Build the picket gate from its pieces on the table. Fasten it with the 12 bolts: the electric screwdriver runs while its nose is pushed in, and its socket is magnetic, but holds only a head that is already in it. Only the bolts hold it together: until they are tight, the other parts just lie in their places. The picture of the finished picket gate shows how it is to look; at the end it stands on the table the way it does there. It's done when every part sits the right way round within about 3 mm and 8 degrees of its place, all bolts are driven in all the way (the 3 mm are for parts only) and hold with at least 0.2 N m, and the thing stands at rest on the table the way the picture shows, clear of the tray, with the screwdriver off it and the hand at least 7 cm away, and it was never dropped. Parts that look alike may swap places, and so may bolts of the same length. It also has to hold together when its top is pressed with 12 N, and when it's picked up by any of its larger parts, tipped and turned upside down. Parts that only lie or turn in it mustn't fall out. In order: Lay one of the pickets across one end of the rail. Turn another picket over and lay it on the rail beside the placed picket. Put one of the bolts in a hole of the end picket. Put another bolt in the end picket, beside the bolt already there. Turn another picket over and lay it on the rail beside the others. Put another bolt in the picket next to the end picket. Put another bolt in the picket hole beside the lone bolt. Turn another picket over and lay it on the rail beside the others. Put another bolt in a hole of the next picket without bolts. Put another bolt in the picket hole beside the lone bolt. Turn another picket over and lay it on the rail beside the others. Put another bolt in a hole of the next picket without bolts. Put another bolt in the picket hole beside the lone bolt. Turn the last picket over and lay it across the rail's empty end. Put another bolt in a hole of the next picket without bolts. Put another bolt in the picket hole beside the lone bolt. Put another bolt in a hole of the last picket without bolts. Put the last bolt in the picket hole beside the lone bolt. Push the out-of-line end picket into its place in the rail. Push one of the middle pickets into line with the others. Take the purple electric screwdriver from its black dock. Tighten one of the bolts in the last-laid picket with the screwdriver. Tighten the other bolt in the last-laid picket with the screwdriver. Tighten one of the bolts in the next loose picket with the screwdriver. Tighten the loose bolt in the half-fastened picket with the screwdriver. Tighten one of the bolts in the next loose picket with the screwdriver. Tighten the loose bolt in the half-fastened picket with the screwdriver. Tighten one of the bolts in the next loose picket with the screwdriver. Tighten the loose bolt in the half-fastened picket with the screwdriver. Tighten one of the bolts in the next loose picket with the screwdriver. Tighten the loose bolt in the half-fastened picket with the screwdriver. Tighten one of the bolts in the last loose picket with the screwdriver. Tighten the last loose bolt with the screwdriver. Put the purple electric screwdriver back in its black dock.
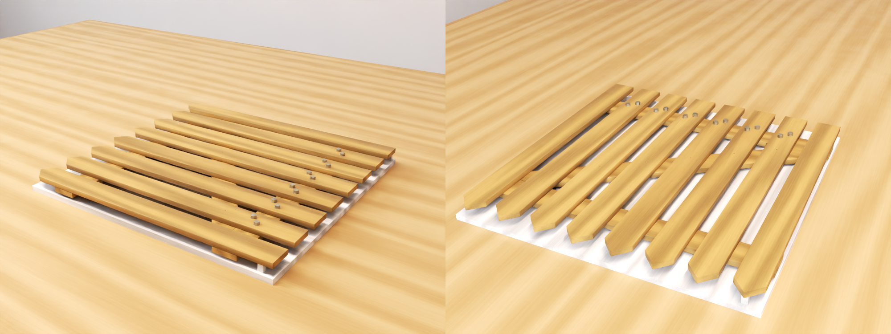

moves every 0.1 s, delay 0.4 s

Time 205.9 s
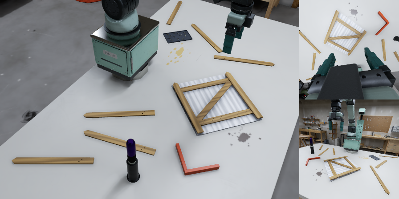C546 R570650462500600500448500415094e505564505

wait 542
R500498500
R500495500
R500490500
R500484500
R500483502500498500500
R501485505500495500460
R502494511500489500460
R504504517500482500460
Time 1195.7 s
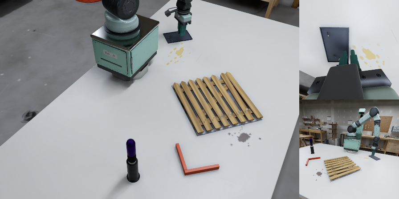C546 R539727600500600500549500413012e520591584

R497507504
R500504500500499500497
hold
hold
hold
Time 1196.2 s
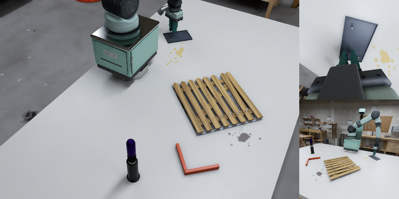C546 R531732610500600500561500421015e516595591

hold
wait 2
R500500500500500500503
hold
R500500500500500500497
hold
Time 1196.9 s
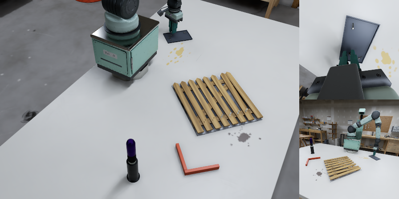C546 R531732610500600500562500422012e516596591

hold
hold
hold
hold
hold
hold
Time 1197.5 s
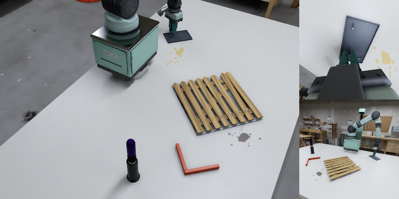C546 R531732610500600500562500422012e516596591

R500500500500500500503
hold
hold
R500500500500500500497
hold
R500500500500500500497
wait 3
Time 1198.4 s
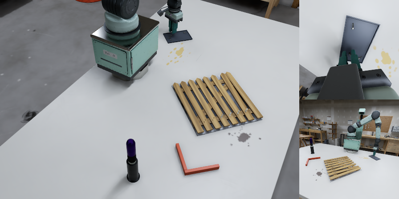C546 R531732610500600500562500422012e516596591

R499501499
R497504498500499500500
R495507497
R495510497501498500500
R496512497501498500500
R498510498
R499506500
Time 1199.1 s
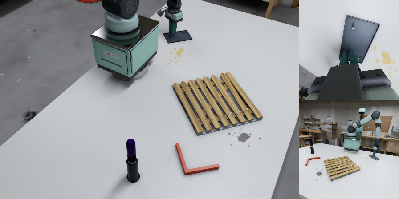C546 R530733609500600500563500422010e516596592

hold
hold
hold
hold
hold
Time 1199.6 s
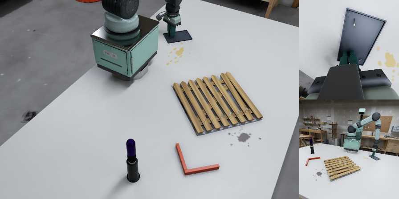C546 R529738608500600501564501423010e518600593

hold
hold
R500501500
hold
R500502500
R501501500500500500497
R500501500
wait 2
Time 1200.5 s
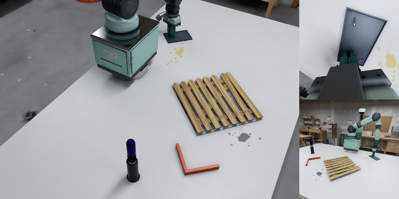C546 R529738608500600501564501423010e518600593

R500502500
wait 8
R500501500
R500500500
R499497500
R499492500
R501488499
R504485495500502500500
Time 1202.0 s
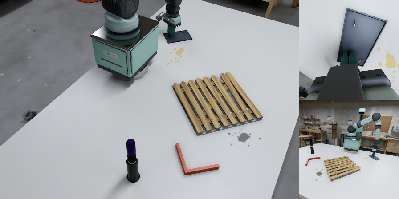C546 R529738608500600501564501423006e518600593

R508484489500506500500
R512485480500511500500
R518487472500515500500
R522489463500519500500
R526490459500522500500
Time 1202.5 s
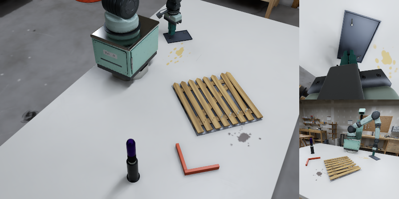C546 R530732606500600501561501421006e518595589

R526490457500522501500
R525491457500522501500
R526494456499523500500
R526497458499522500500
R526499458500522500500
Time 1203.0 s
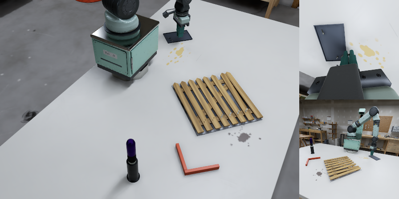C546 R541727590500600501535501406006e524589578

R526500458500522500500
R527501458500523500500
R527501458500523500500
R526500456500523500500
R525499457500522500500
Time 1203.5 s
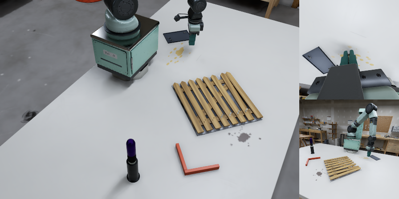C546 R556724565500600501490501400006e535587557

R526499457500522500500
R527500456499523500500
R526500456499523500500
R525500458500522500500
R525501459500522500500
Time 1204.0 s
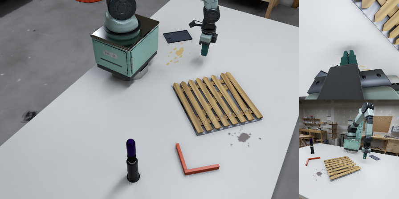C546 R568724544500600501455501411006e540589545

R526503459500522500500
R527503458500522500500
R526503455500522500500
R524505459499520500500
R520508467499517500500
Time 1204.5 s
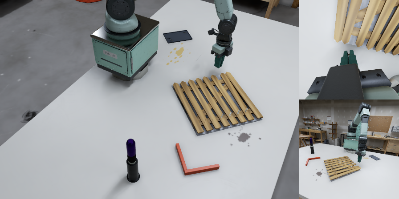C546 R582725522500600501422500437006e544594533

R516510476500513500500
R511511485500509500500
R505510493
R501508497
hold
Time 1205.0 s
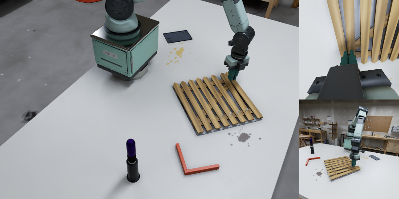C546 R594728501499600500405500468006e550603525

hold
hold
hold
hold
hold
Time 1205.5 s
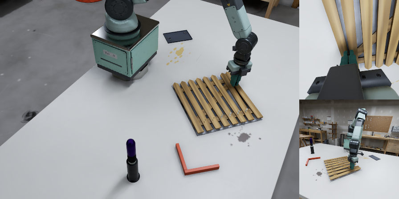C546 R596731498499600501404499474006e552609523

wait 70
R501501500
R501503500
R501505500
R501505501
R500505501
hold
R500501500
hold
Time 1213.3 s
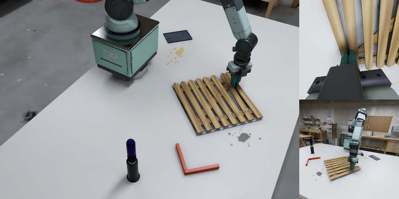C546 R597733498499600500404500473006e553610523

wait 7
R499500500
hold
hold
hold
hold
hold
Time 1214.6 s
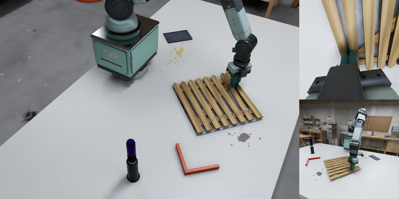C546 R597734499499600500404500473006e553611523

hold
hold
hold
R500500500500499500507
hold
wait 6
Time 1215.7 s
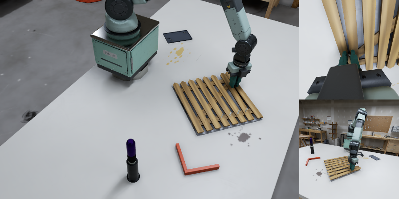C546 R596734499499600500404500473013e553611523

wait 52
R500500499
R501500497
R501500496
R501500496
R501500497
hold
R500500500501500500500
hold
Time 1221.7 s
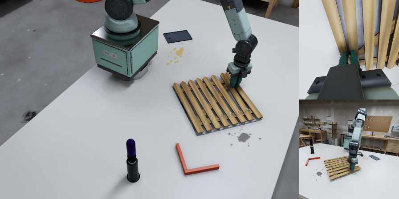C546 R597734498499600501404500473013e553611522

hold
hold
hold
hold
hold
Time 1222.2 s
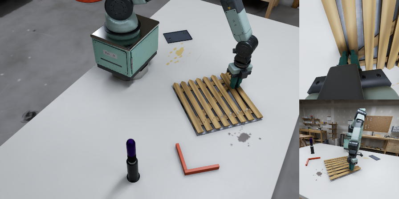C546 R597734497499600501404500473013e553611521

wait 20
R500500500500500500497
R500500500500500500496
R500500500500500500508
R500500500500500500497
hold
R500500500500500500497
R500500500500500500497
hold
R500500500500500500497
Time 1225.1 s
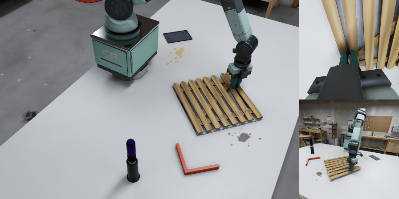C546 R597734497499600501404500473006e553611521

hold
hold
hold
R500500500500500500508
hold
hold
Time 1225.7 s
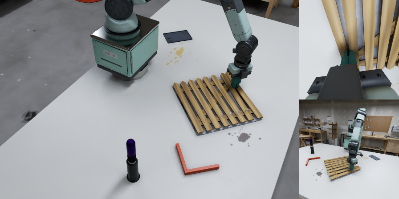C546 R597734497499600501404500473005e553611521

hold
R500500500500500500508
hold
hold
hold
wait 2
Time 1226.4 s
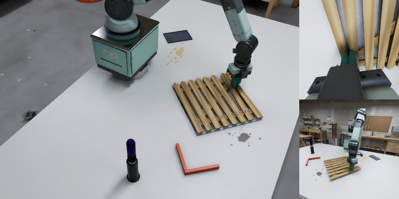C546 R597734497499600501404500473005e553611521

hold
hold
hold
hold
hold
